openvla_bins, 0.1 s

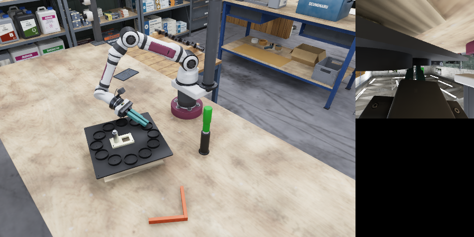R -145 20 1128, 82 56 -10, 47 -58 67, 6. Camera 810, 1 -79 -61

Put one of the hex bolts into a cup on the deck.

128 128 128 129 128 128 12
